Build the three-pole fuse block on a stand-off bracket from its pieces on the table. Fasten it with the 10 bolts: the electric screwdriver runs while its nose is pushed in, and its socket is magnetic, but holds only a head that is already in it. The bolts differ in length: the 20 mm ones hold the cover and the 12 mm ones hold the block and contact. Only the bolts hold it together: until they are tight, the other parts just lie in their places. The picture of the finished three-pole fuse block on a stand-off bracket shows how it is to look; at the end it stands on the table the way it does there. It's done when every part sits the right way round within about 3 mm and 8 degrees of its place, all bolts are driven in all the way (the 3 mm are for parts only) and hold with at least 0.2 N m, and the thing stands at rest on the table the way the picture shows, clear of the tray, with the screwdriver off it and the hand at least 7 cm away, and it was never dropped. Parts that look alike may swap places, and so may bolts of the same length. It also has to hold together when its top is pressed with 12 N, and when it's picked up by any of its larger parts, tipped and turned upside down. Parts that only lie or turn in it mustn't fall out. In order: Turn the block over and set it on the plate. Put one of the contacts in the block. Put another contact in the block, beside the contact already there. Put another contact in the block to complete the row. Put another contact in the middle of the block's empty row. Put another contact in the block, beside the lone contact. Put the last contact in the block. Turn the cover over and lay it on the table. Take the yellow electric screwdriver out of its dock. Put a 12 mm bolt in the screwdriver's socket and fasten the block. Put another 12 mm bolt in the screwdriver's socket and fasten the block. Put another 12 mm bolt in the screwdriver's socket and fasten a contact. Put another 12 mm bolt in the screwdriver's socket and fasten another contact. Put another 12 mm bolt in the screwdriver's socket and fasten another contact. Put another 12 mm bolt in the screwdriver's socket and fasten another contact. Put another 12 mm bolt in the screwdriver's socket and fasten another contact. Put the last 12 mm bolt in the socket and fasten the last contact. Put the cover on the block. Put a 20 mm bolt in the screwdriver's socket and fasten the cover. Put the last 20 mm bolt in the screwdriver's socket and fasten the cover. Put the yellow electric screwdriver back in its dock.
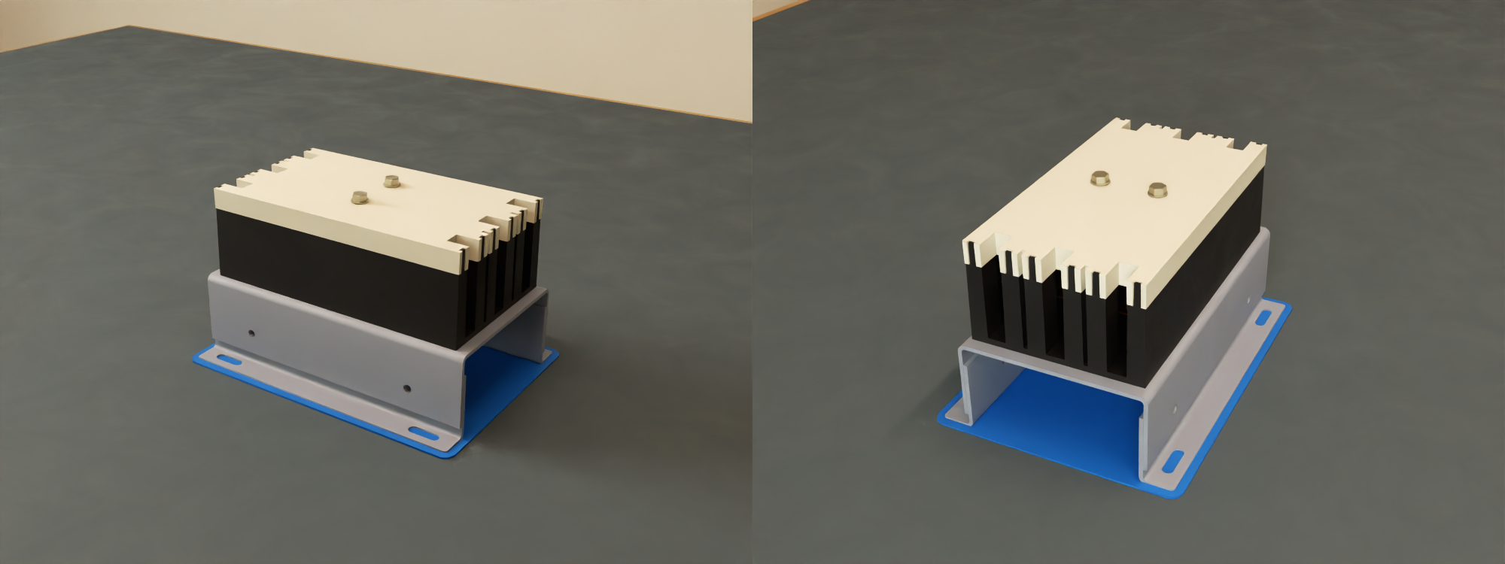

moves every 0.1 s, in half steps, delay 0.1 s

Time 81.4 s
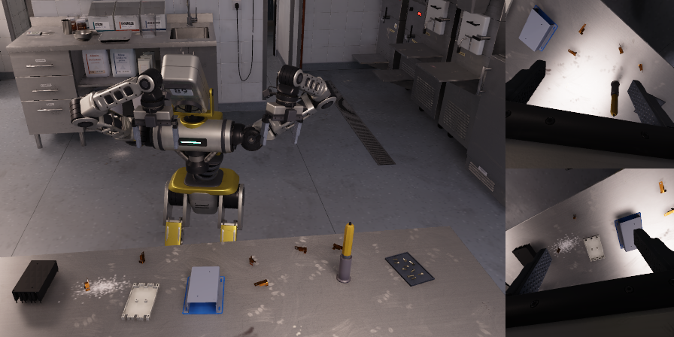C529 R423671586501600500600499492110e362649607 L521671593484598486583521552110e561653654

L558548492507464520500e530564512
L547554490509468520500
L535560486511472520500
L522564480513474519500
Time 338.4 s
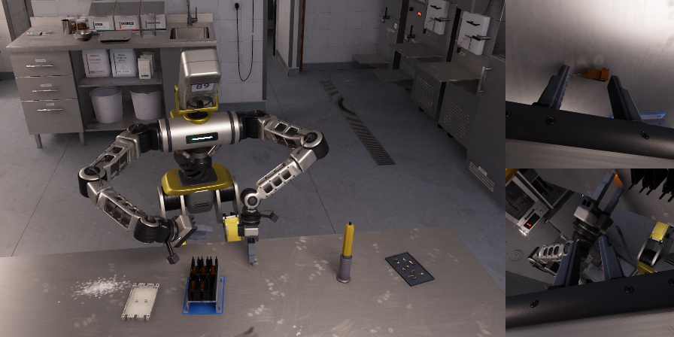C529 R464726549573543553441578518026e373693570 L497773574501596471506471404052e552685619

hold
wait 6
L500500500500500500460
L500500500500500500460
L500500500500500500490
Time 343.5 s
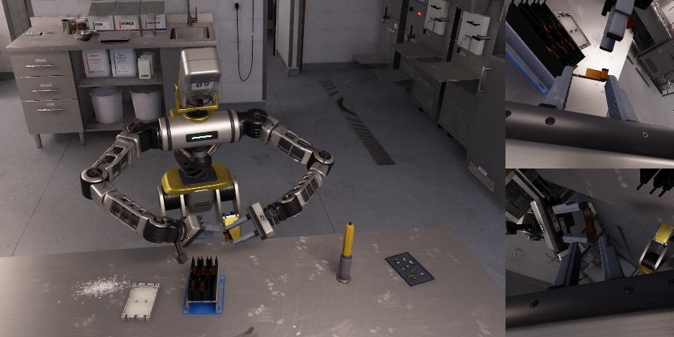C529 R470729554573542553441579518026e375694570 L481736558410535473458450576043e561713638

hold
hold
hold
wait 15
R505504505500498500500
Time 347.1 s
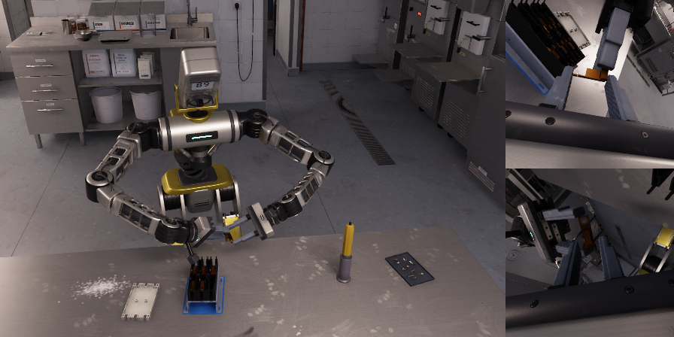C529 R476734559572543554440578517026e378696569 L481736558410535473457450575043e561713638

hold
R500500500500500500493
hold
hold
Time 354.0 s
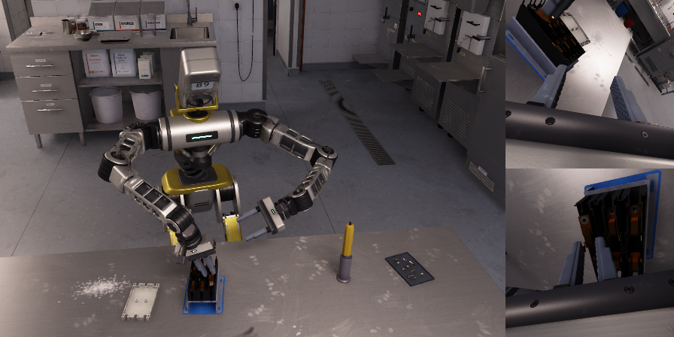C529 R466748527534594505406534497017e392678567 L489733561410535473457450576059e565711643

R500508500
R502506500
R500506500
hold
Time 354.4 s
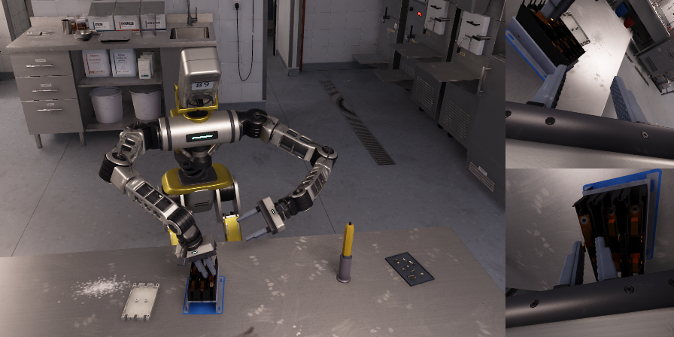C529 R466750527533594505406533497017e393679567 L489733561410535473457450576059e565711643

R498504500
R498504500
R498504500
R498504500501500504500
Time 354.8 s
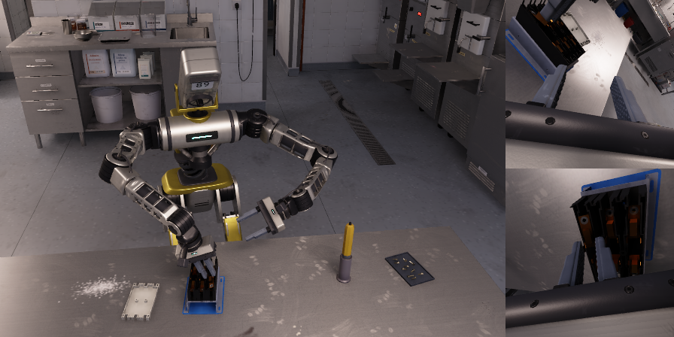C529 R466751527533594505406533497017e393679567 L489733561410535473457450576059e565711643

R500502500499500514500
R504504501500500524500
R506506499499500530500
R504508499499500530500
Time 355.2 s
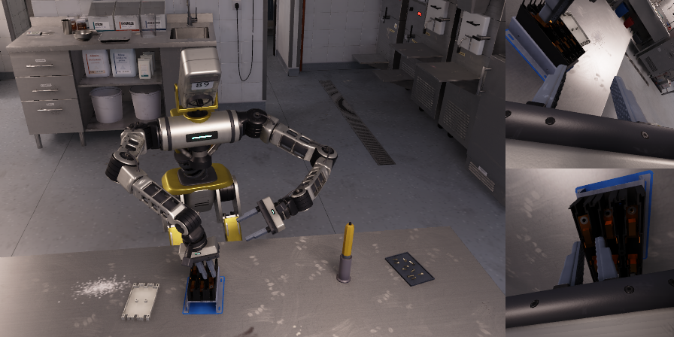C529 R467752527518598505402519497017e402678568 L489733561411535473457450576059e565711643

R504508501499500530500
R504508501499500528500
R504508501497500518500
R500508502495500507500
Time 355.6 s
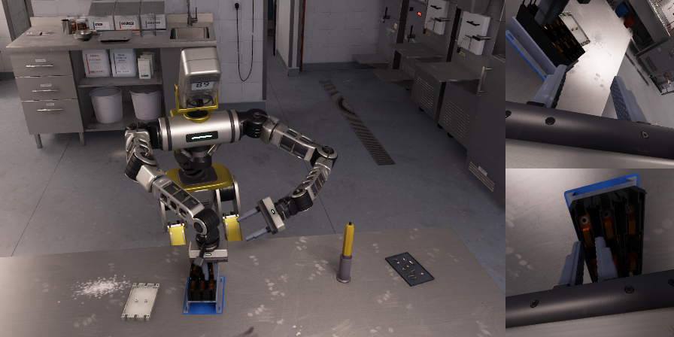C529 R467753527500600505400501497017e413680570 L489733561410535473457450576059e565711643

R498508502494500501500
R500506500492500499500e496486501
R500504500
hold
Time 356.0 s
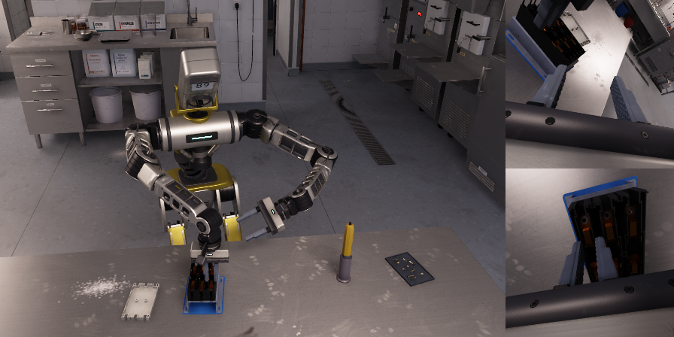C529 R467755527500600499400500497017e413678570 L489733561410535473457450576059e565711643

hold
hold
hold
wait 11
R500500500500500500515
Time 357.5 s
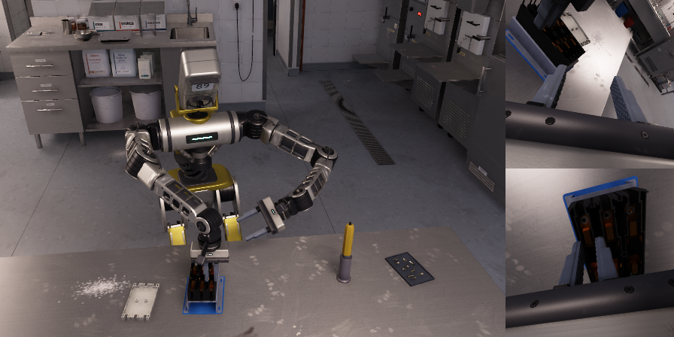C529 R467755527500600500400500497017e413678570 L489733561410535473457450576059e565711643

R500500500500500500506
hold
hold
hold
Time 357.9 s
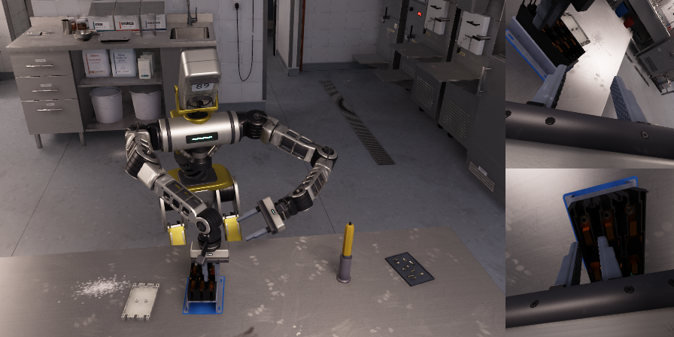C529 R467755527500600500400500497023e413678570 L489733561410535473457450576059e565711643

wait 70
R500498500 L498500500498500500540
R500476500 L489492504482506499540
R494450499 L474484509462514497533
R470438495500502500500 L459476515444518496500
R441442491500502500540 L450472517432520496500
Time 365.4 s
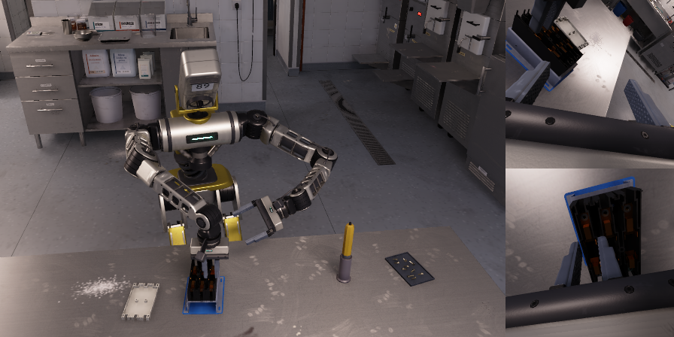C529 R466748527500600499400500497023e410673570 L486730562409532472462466586100e564714644

R419456487500502500540 L446470517426518494500
R407472487500502500540 L446470517424516494500
R401492488502504500540e411492498 L446470517424516494500
R398508489502504500536 L446468517424514494500
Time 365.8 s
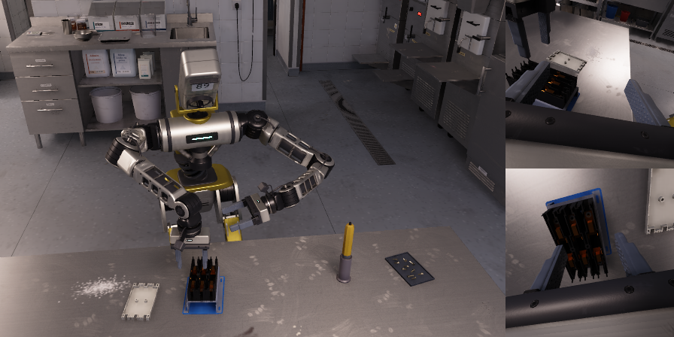C529 R448740525500600499400500499078e392667570 L474724566406519470474519595100e561722644

R400520490500504500500 L446468515426512494500
R406528491e425520509 L450472515428510495500
R412536490500502500500 L457474514434506496500e479532494
R419544489e442534506 L461476513444504496500
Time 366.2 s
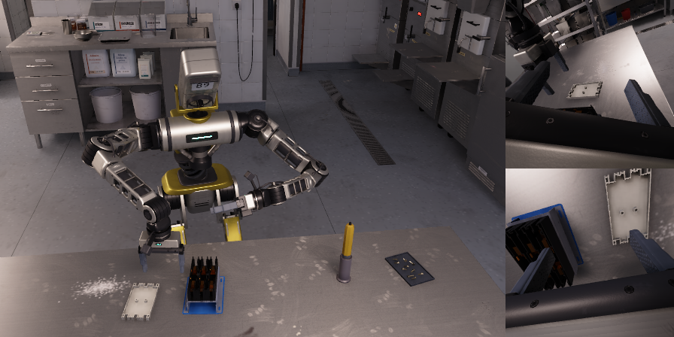C529 R427744523500600499400500502100e376670572 L463718569405507471483567572100e556729643

R435544490500502500500 L470480511456502496500
R448548493 L478488508468500498500
R463540493500502500500 L489492506482500501500
R470530495
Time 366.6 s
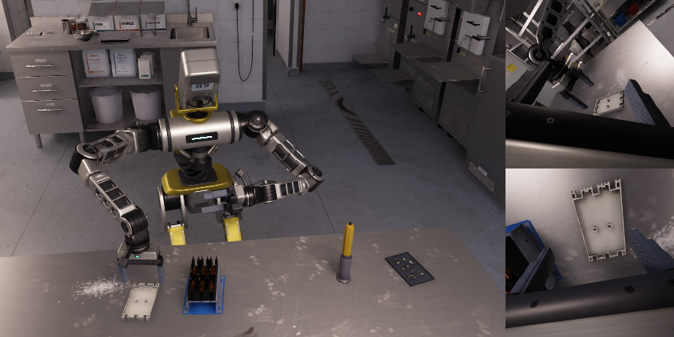C529 R414754521500600500400500503100e369676572 L457714571404500471485586549100e553733643

R482516497
L500500500500500500500
hold
hold
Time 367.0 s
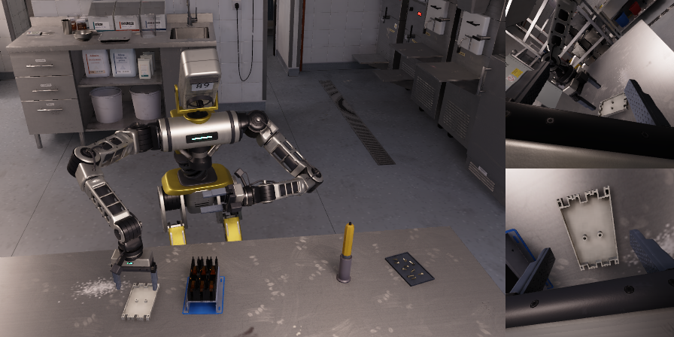C529 R411757520500600499400500503100e368677573 L457713572404500471485587548100e552733643

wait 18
R500502500
R500520500
R500542500
R500556500e505540493
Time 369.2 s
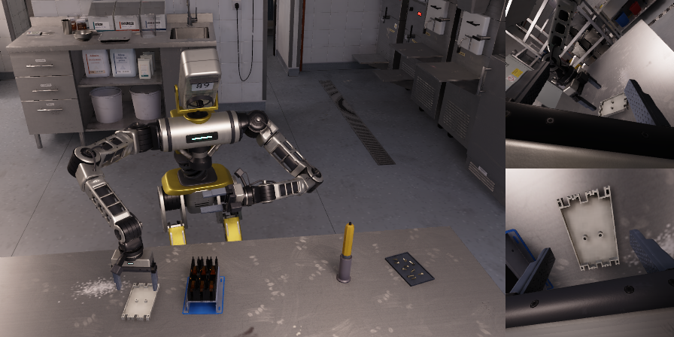C529 R411760520500600500400500503100e368679572 L457713572404500471485587548100e552733643

R500560500
R500552500
R502540500500500500500
R500530500
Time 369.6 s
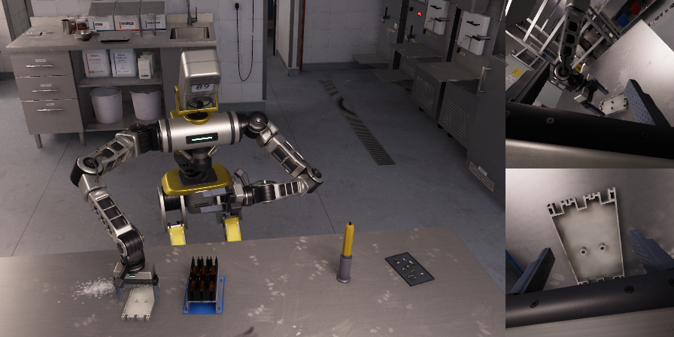C529 R411771520500600500400500503100e370686571 L457713572404500471485587548100e553733642

R500524500
R500514500
hold
hold
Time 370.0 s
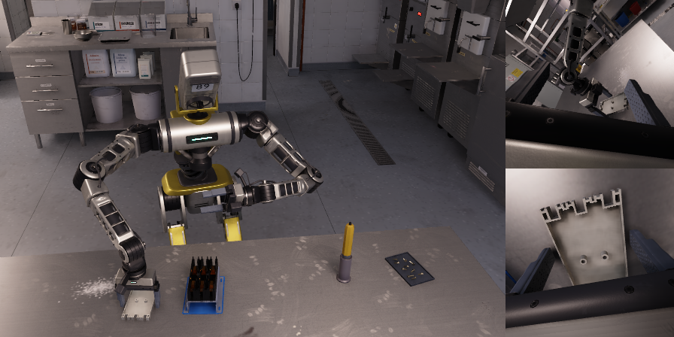C529 R411776520500600500400500504100e371688571 L457714572404500471485587548100e553733642

hold
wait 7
R500500500500500500460
R500500500500500500460
R500500500500500500460
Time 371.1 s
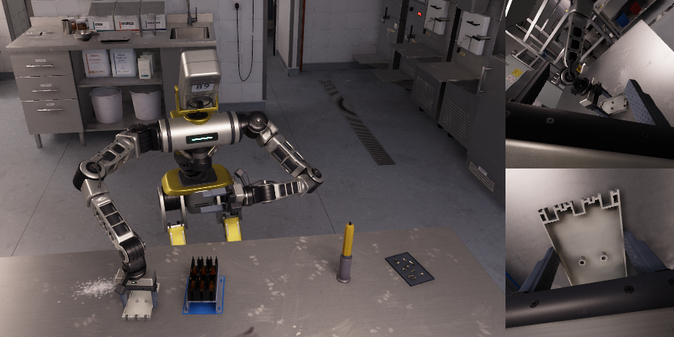C529 R411776520500600500400500504083e371688571 L457714572404500471485587548100e553733642

R500500500500500500490
R500500500500500500490
R500500500500500500490
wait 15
R500486500 L492500497
R500460498 L477502492
R512438510505502487500 L467500490
R532428534513504464500 L467500492500500498500
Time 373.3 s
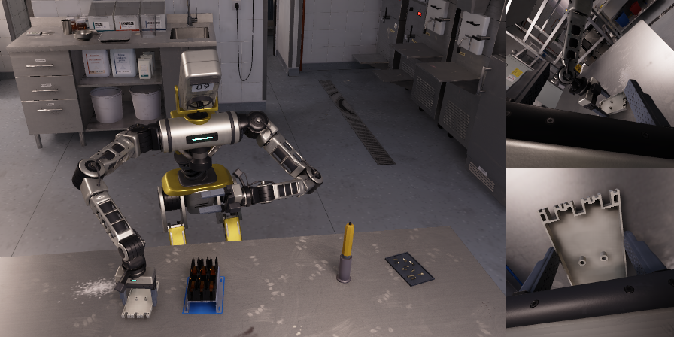C529 R412770520501600500400501504083e368685572 L454714570404500471485587548100e551733639

R547426553520508445500 L476498496
R554424561524508435500
R557422563525508431500
R557424563525508429500
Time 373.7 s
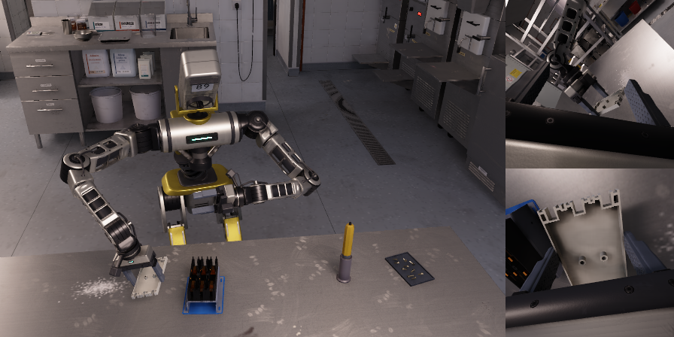C529 R422754531541591512409539512083e353686579 L450713570404500471486587548100e550733637

R557424563527506430500
R557424563529506430500
R554422561529506432500e468528529
R548424558528504434500
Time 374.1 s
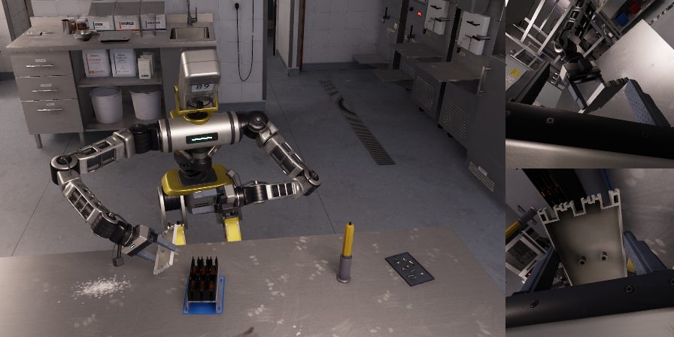C529 R434738545580556524440575527083e344692586 L450713570404500471486587548100e549732637

R541430552527504440500
R534438547524502449500
R530446538518502459500
R523458531514500466500
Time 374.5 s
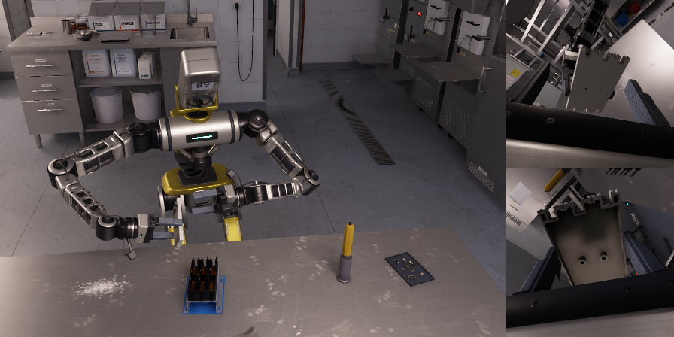C529 R442723556595514528474587543083e341698590 L450713570404500471486587548100e549732638

R513474519510500477500
R505488507
hold
hold
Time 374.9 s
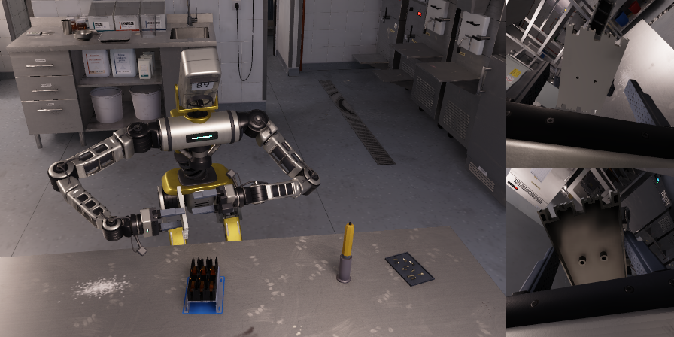C529 R445718559596500528486587548083e341700591 L450713570404500471486587548100e549732637

hold
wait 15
L494500497500502500500
L477502490
L464502487500502500500
